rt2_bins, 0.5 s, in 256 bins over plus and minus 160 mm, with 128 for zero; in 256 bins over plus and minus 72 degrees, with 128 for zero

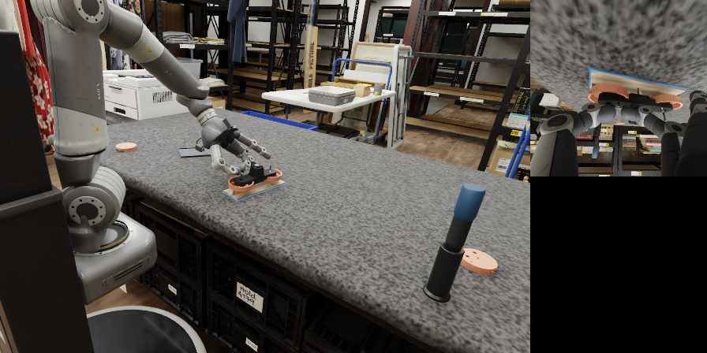R 437 -112 58, 6 -68 -73, 100 8 0, 6, tips 0 -16 158, 30 117 163, 0 13 160, -30 117 163. Base. Camera -236 -680 427, 75 53 -40, 60 -80 7

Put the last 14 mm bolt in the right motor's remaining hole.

0 128 131 138 138 129 128 246 128 128 128 128 132 125 128 128 128 128 132 125 128 128 128
